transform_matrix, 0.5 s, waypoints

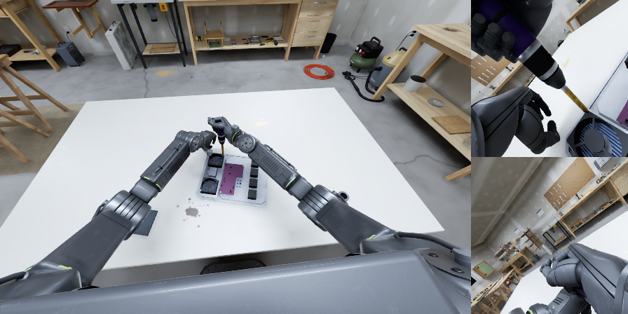R 633 56 986, 18 98 -10, 98 -18 0, 0, tips 29 55 86, 17 34 55, 5 31 58, -8 25 56, -18 24 54. L 647 49 838, 15 -9 -98, -85 49 -18, 3, tips 15 -28 90, 15 -51 92, 5 -37 62, -8 -34 55, -18 -33 50. Base. Head -6 54. Camera 127 -8 1453, 58 -6 -81, -10 -99 0
right matrix: 0.018 0.983 0.183 0.633 0.095 -0.184 0.978 0.056 0.995 0.000 -0.097 0.986; gripper: 0.000; thumb: 0.029 0.055 0.086; index: 0.017 0.034 0.055; middle: 0.005 0.031 0.058; ring: -0.008 0.025 0.056; little: -0.018 0.024 0.054
left matrix: -0.498 -0.853 0.154 0.647 -0.867 0.491 -0.087 0.049 -0.001 -0.177 -0.984 0.838; gripper: 0.003; thumb: 0.015 -0.028 0.090; index: 0.015 -0.051 0.092; middle: 0.005 -0.037 0.062; ring: -0.008 -0.034 0.055; little: -0.018 -0.033 0.050
base: 0.000 0.000 0.000
head: -0.104 0.942

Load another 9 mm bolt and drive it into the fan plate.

right matrix: 0.020 0.983 0.183 0.634 0.097 -0.184 0.978 0.056 0.995 -0.002 -0.099 0.989; thumb: 0.028 0.056 0.085; index: 0.017 0.040 0.048; middle: 0.004 0.038 0.045; ring: -0.009 0.035 0.043; little: -0.019 0.034 0.039
left matrix: -0.499 -0.853 0.153 0.648 -0.867 0.491 -0.087 0.049 -0.001 -0.176 -0.984 0.838; gripper: 0.002; thumb: 0.015 -0.029 0.090; index: 0.015 -0.050 0.091; middle: 0.006 -0.036 0.062
head: -0.104 0.943
